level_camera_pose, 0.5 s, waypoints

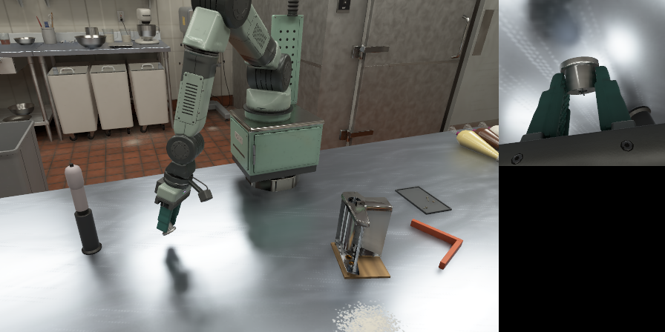R -209 522 719, -28 96 -5, -29 -13 -95, 29. Camera 579, 1 44 90, 100 -1 0
R448631430472596495471487405029

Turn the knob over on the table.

R447630430503598482459485410001
